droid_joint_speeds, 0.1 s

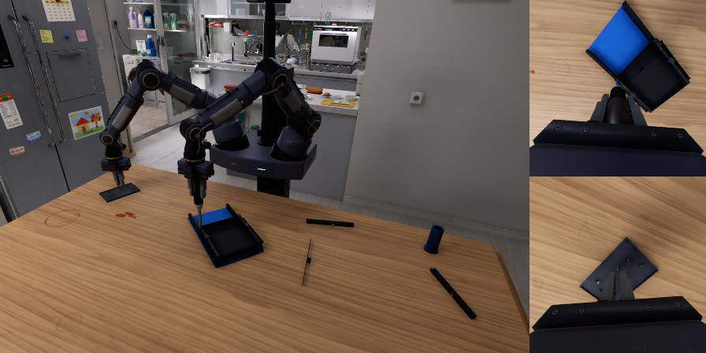R joints 24 50 -36 84 22 38 -86, 393 -544 40, 0 0 -100, -43 90 0, 8. L joints -26 58 1 71 -21 62 39, 532 -34 183, 0 0 -100, 1 100 0, 32. Torso joints 552. Base. Camera 1301 503 723, -83 -32 -46, -37 93 3

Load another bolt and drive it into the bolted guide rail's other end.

[0.00, 0.00, 0.00, 0.00, 0.00, 0.00, 0.00, 0.92, 0.00, 0.00, 0.00, 0.00, 0.00, 0.00, 0.00, 1.00, 0.000, 0.000, 0.000, 0.00]
